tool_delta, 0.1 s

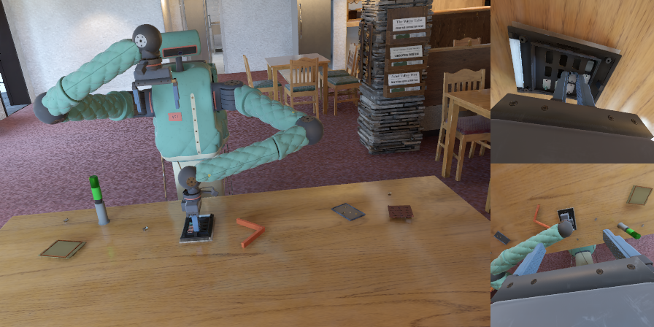R -305 299 1255, 0 100 0, -100 0 -6, 110. L -252 800 1331, 0 100 0, 0 0 -100, 17. Base. Camera 828, -3 38 92, 100 8 0

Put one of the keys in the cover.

R501500500500500500500 L502501495500500500511 B500500500
